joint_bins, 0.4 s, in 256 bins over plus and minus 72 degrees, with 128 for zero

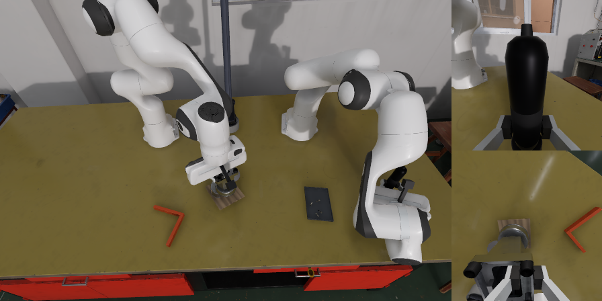R joints 4 6 33 131 -5 43 14, 480 -49 213, 1 0 -100, 45 -89 0, 15. L joints -17 56 7 84 -39 126 -20, 483 573 123, -95 31 -2, 31 95 -1, 33. Camera 969 -6 884, -67 -2 -74, 2 100 -4

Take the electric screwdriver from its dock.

128 128 128 128 128 128 128 98 128 124 128 130 128 129 127 0
